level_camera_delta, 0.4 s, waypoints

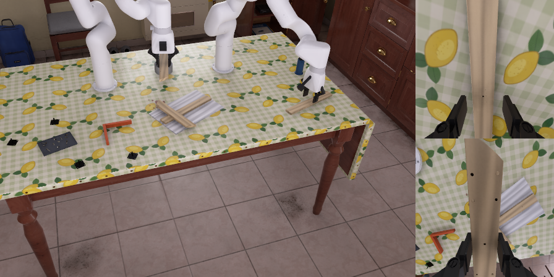R -177 952 1649, -1 100 0, 100 1 9, 39. L 547 1154 1694, 0 100 0, -58 0 81, 58. Camera 1961, 2 65 76, 100 -3 0

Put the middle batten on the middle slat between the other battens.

R608599511500449499489 L500500500
